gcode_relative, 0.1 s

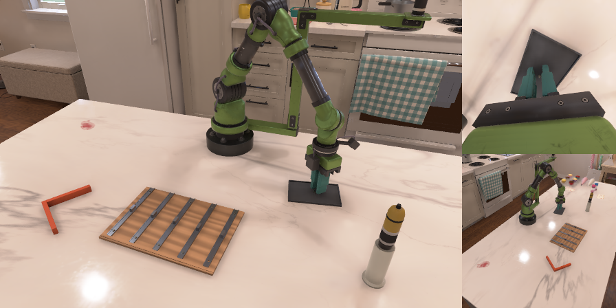R 179 335 22, 0 0 -100, 71 70 0, 16. Camera 988 351 632, -79 -28 -54, -33 95 -1

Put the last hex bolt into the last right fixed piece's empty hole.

G91 G1 X3.9 Y-4.1 Z3.7 A-0.4 B-0.5 C0.0 S16.3
